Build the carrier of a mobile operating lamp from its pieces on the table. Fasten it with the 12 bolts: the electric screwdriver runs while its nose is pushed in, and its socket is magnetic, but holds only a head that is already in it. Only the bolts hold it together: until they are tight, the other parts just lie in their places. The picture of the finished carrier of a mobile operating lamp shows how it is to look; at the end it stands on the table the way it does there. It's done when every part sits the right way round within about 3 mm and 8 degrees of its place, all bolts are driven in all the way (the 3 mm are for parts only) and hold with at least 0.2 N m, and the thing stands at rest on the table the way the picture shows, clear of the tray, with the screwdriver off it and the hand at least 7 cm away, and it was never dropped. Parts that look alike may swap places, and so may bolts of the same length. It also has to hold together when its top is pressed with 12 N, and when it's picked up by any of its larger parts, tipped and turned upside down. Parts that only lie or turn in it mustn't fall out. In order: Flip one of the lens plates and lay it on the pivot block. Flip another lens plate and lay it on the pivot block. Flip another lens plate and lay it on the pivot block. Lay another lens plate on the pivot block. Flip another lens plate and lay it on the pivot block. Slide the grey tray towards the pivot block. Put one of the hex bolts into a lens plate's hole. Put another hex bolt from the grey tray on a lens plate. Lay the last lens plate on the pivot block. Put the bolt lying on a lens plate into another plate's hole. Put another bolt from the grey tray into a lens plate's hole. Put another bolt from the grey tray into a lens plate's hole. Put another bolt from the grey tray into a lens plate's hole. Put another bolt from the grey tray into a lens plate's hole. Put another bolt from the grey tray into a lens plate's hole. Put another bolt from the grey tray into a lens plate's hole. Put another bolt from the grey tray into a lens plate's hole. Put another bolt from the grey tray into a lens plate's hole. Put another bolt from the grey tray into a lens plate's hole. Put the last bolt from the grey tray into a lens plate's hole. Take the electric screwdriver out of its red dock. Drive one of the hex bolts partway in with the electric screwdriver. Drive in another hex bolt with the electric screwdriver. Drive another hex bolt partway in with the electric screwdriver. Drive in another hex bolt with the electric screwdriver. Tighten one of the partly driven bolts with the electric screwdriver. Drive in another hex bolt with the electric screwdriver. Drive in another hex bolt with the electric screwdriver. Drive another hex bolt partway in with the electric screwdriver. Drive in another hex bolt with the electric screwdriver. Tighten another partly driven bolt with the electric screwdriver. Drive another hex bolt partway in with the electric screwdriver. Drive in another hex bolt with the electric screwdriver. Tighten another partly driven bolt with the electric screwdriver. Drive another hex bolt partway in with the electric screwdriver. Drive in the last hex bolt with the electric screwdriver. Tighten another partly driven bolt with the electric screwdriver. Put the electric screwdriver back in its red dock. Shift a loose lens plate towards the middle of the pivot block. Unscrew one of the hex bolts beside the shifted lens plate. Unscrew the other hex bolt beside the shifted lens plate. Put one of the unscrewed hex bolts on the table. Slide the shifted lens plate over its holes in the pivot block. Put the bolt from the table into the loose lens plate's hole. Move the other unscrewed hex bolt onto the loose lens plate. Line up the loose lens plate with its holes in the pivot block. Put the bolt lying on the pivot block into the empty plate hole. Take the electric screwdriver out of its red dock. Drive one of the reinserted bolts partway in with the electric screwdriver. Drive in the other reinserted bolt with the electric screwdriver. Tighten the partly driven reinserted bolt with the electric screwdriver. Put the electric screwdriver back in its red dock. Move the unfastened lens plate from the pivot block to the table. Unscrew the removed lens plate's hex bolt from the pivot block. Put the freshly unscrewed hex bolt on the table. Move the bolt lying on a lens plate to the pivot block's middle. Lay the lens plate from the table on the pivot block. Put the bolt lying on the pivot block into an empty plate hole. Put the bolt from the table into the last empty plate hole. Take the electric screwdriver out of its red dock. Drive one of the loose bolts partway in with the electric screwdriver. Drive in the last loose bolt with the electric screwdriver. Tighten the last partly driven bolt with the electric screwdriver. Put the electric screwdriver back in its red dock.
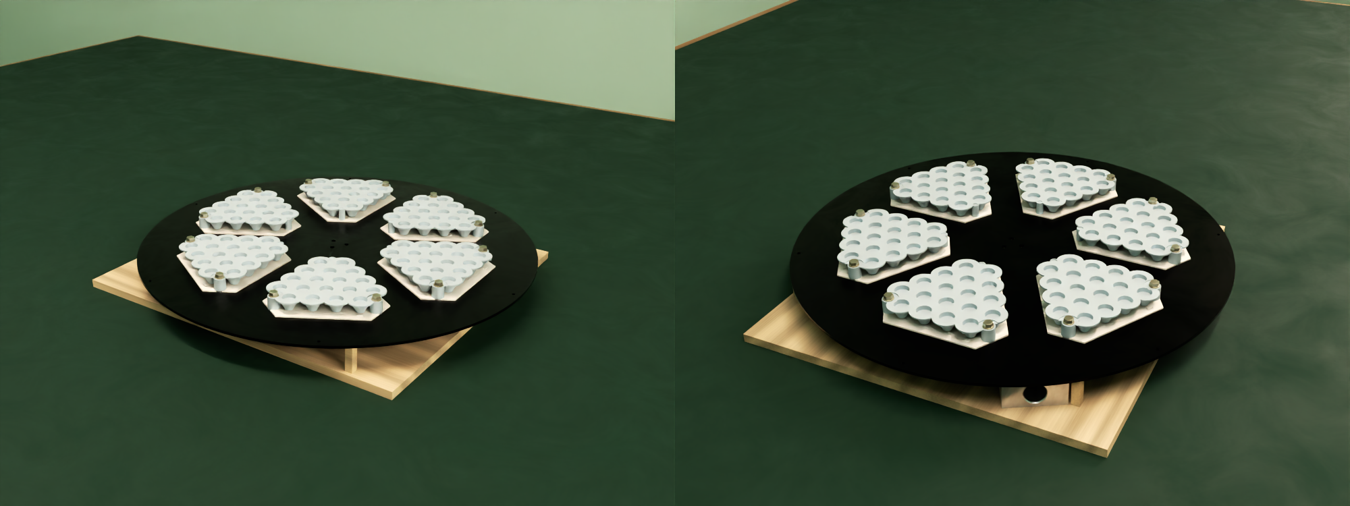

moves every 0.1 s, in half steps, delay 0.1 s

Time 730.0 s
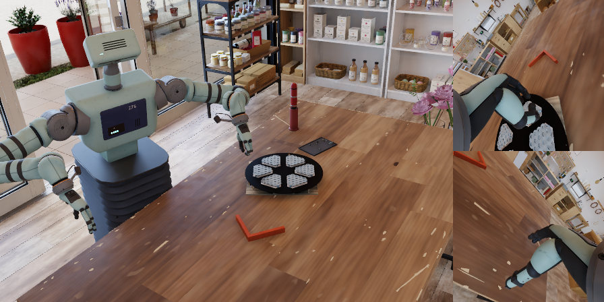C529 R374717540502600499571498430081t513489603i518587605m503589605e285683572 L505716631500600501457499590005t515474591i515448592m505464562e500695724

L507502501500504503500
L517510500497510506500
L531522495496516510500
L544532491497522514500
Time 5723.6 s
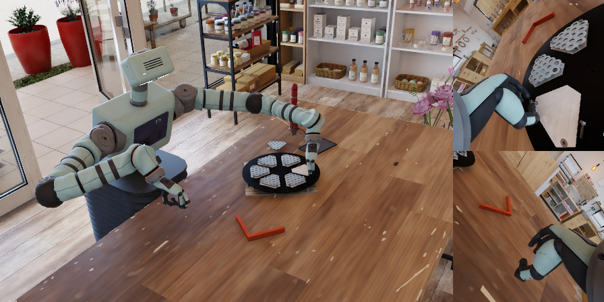C529 R444717553502600500589498454018t514518591i514560592m505536562e353688541 L566744634501600503513497599008t514475590i515446591m506464562e518698707

hold
L497496503
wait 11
Lt500496500i500504500
Li501505500
L499496501
Lt501498500i501505500
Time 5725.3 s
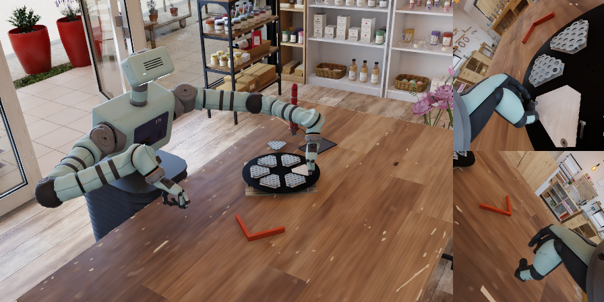C529 R444717553502600500589498454018t514518591i514560592m505536562e353688541 L566744635501600503513497599002t514472590i515450591m506464562e518698708

Li500505500
Lt500498500i500505500
Lt500497500i500505500
Lt500496500i500499500
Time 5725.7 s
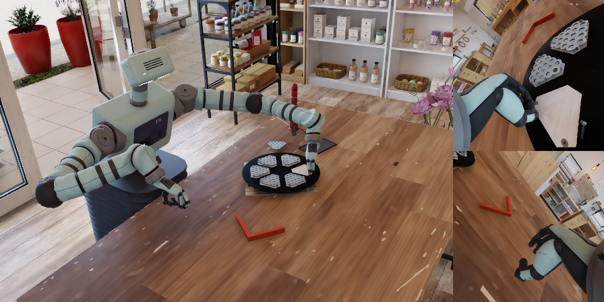C529 R444717553502600500589498454018t514518591i514560592m505536562e353688541 L566744634501600503513497599000t515470590i516454592m506464562e518698707

Lt500496500i500499499
Lt500500499i500502499
Lt500499499i501506498m500500499
Lt500499498i501507497m500500497
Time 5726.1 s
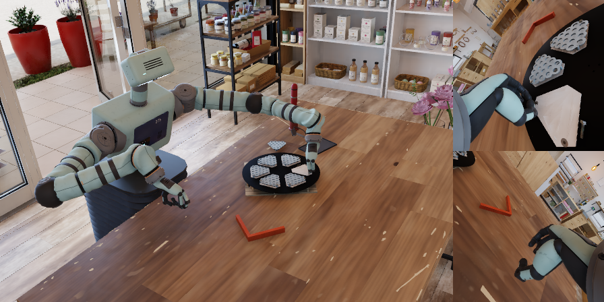C529 R444717553502600500589498454018t514518591i514560592m505536562e353688541 L566744634501600503513497599000t515468590i515454592m506464562e518698707

Lt500497498i501506497
Lt501497498m500500497
Lm500500497
hold
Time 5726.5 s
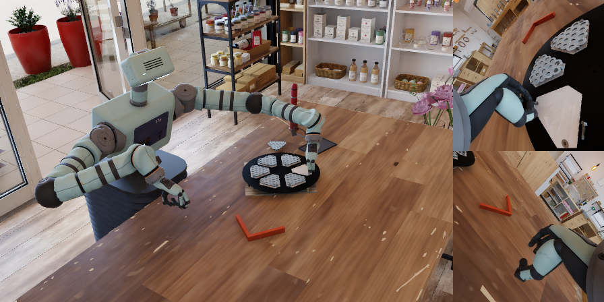C529 R444717553502600500589498454018t514518591i514560592m505536562e353688541 L566744634501600503513497599000t515469590i516455592m506463558e518698707

Lm500500497
hold
Lm500500498
Lm500499498
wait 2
L499498504500496500500
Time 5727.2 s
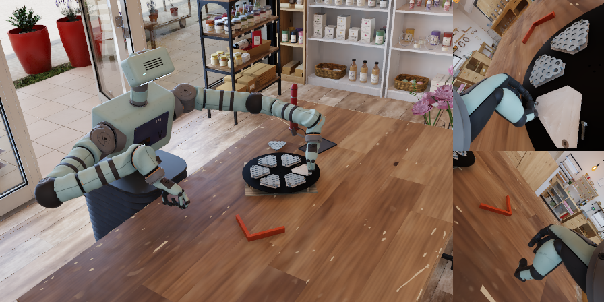C529 R444717553502600500589498454018t514518591i514560592m505536562e353688541 L566744634501600503513497599000t515469590i516455592m506462554e518698707

L499498504500486500500
L499498504500474500500
L499498504500462500500
L497498506500454500500
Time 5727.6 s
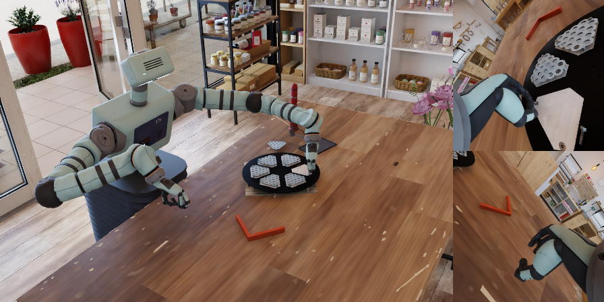C529 R444717553502600500589498454018t514518591i514560592m505536562e353688541 L567744634500600504498496600000t515469590i516455592m506462554e518697712

L497498506500450500500
L499498504499450499500e501476521
L497498503499450499500
L496500504500450500500
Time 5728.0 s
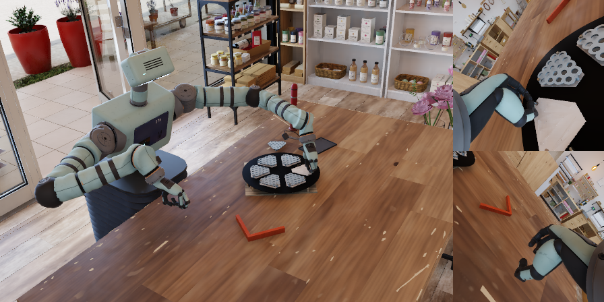C529 R444717553502600500589498454018t514518591i514560592m505536562e353688541 L567744635499600504461497592000t515469590i516455592m506462554e518692718

L496500504500450500500
L496498504500450500500
L497498503500450500500t500497499
L497498503500450500500
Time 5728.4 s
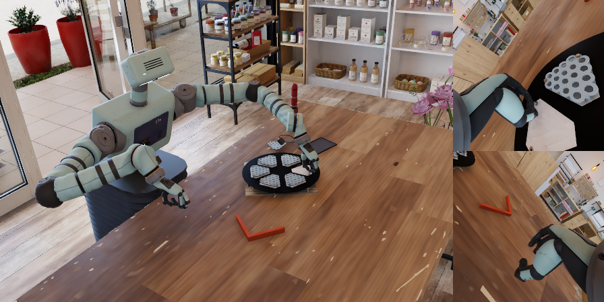C529 R444717553502600500589498454018t514518591i514560592m505536562e353688541 L567744636498600503430496571000t515469589i516455592m506462554e518688719

L499496501500450500500
L499496501501450499500
L499498501500450497500
L497498500499450499500t501497499
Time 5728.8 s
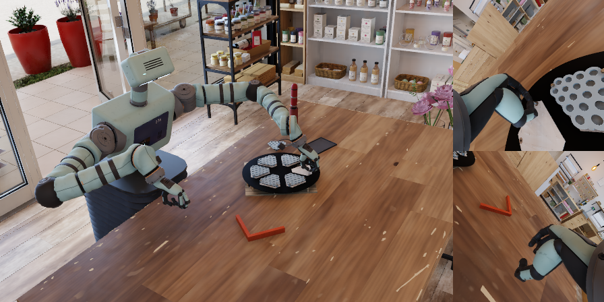C529 R444717553502600500589498454018t514518591i514560592m505536562e353688541 L567744637497600502408497539000t514469590i516455592m506462554e518687714

L496498501500450500500
L496498501500450500500
L496496501501450499500
L496496501503452500500e501494452
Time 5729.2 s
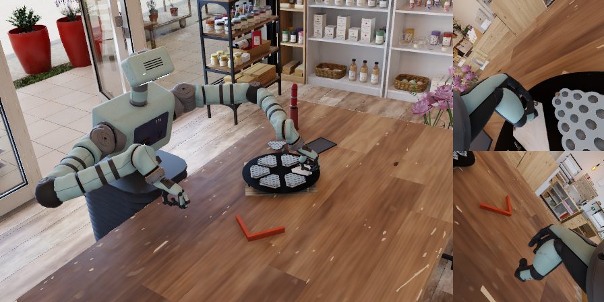C529 R444717553502600500589498454018t514518591i514560592m505536562e353688541 L567744638497600500400497502000t515469590i516455592m506462554e519687707

L497496500501452501500
L499496501500450500500
L497496503500450500500
L496496501501454499500
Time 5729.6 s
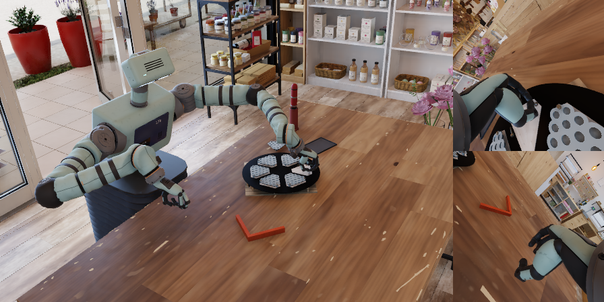C529 R444717553502600500589498454018t514518591i514560592m505536562e353688541 L566744638497600499407497464000t515469590i516455592m506462554e518686698

L497498500501464499500
L499498501500476500500
hold
hold
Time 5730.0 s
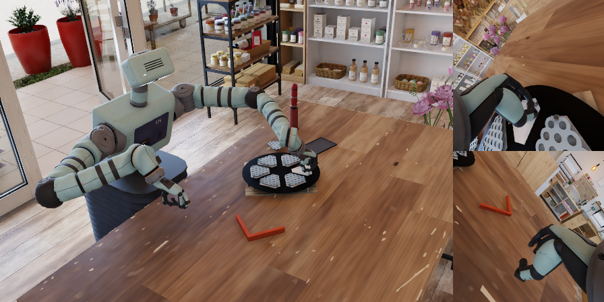C529 R444717553502600500589498454018t514518591i514560592m505536562e353688541 L565744638497600498418497443000t515469590i516455592m506462554e517686693

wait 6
Lt500499500i500502499
Lt500501500i500499500
hold
Lt500502500i500498500
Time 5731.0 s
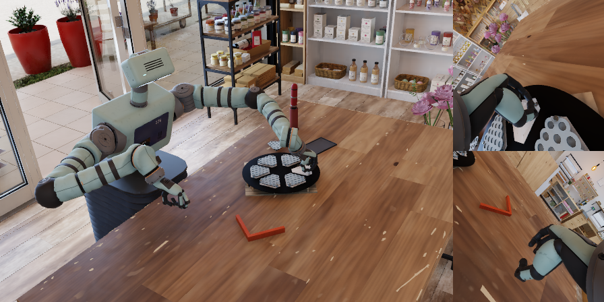C529 R444717553502600500589498454018t514518591i514560592m505536562e353688541 L565744638497600499418497443000t515469590i516455592m506462554e517686693

Lt500503500i500497500
Lt500505500i499496500
Lt500505500i499493499m500501504
Lt500503501m500501506
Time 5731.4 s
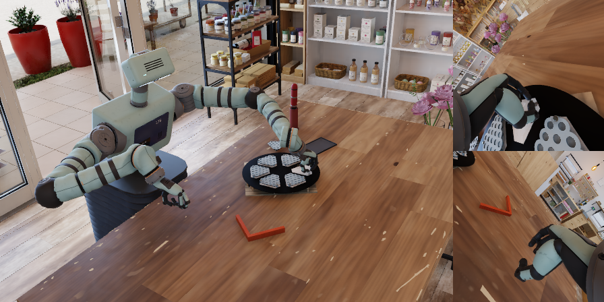C529 R444717553502600500589498454018t514518591i514560592m505536562e353688541 L565744638497600499418497443005t515474590i515450592m506463554e517686693

Lm500501506
Lm500500505
hold
hold
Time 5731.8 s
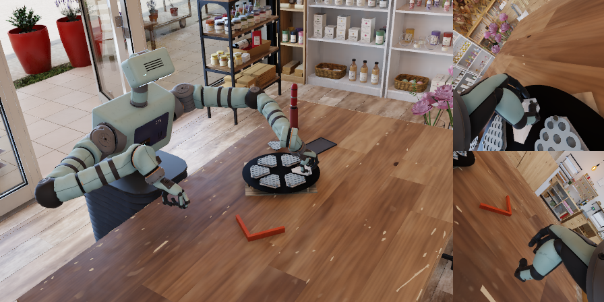C529 R444717553502600500589498454018t514518591i514560592m505536562e353688541 L566744638497600499418497443008t515475591i515446591m506464562e517686693

hold
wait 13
L499496501500510500500
L499496501500526500500
L499496504500546500500
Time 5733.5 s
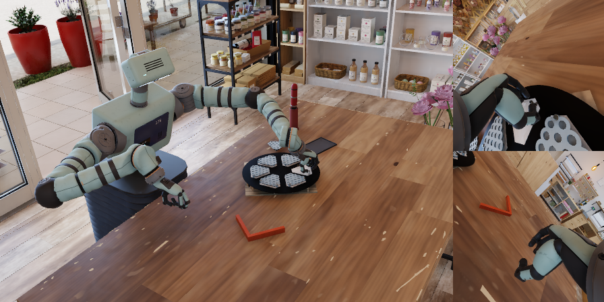C529 R444717553502600500589498454018t514518591i514560592m505536562e353688541 L566744638497600499413497451008t515475591i515446591m506463562e518686695

L499496504500562500500
L500496503499570501500
L499498501499572501500
L500498503499572501500e498502549
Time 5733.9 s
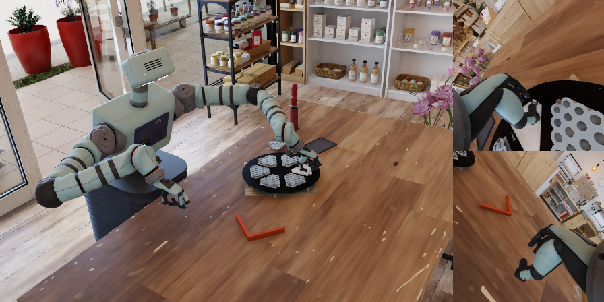C529 R444717553502600500589498454018t514518591i514560592m505536562e353688541 L566744638497600501400497501008t515475591i515446591m506463562e519687708

L501496501499574501500
L501496501497574500500
L500498503497572500500
L500496500499572501500
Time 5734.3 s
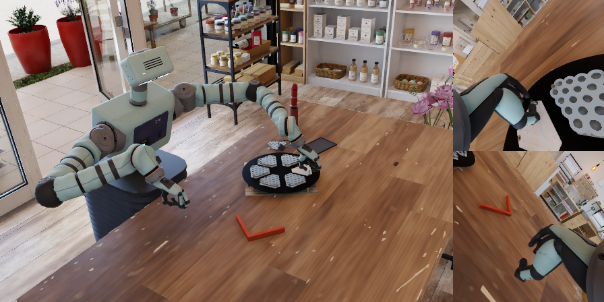C529 R444717553502600500589498454018t514518591i514560592m505536562e353688541 L567744637498600503416496554008t515475591i515446591m506463562e518688717

L500496500499572501500
L500496500497572500500
L499496499497574500500
L497496500500574500500
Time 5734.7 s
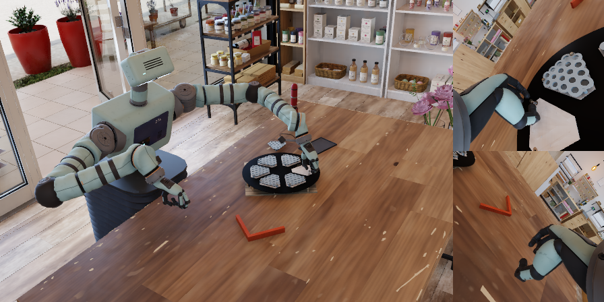C529 R444717553502600500589498454018t514518591i514560592m505536562e353688541 L567744636499600504458496590008t515475591i515446591m506463562e518691718

L497496500500572500500
L499496499499562501500
L497498500500546500500
L499496501499528499500
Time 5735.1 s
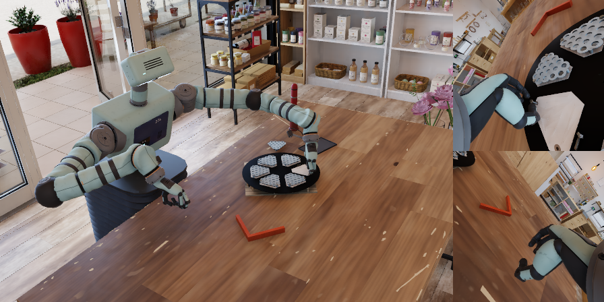C529 R444717553502600500589498454018t514518591i514560592m505536562e353688541 L566744635501600504503496600008t515475591i515446591m506463562e518696711

hold
hold
hold
hold
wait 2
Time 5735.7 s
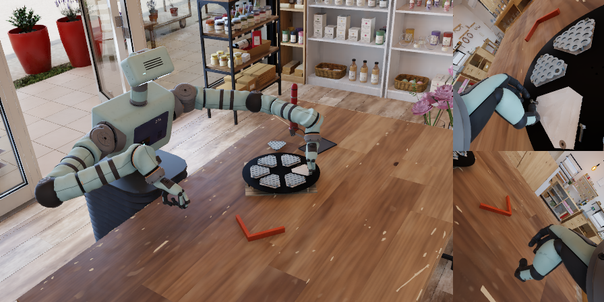C529 R444717553502600500589498454018t514518591i514560592m505536562e353688541 L567743635501600503507497600008t515475591i515446591m506463562e518697709

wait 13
L496498501t500495500i501505501
hold
L494496503
Lt500497500i500506500
Li500506500
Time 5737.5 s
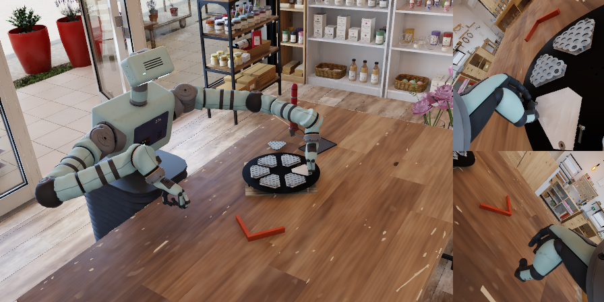C529 R444717553502600500589498454018t514518591i514560592m505536562e353688541 L566743635501600503507497600001t515471591i516451592m506463562e518697710

Lt500498500i501506499
Lt500497500i500501499
Lt500496500
Lt500499499i500503498
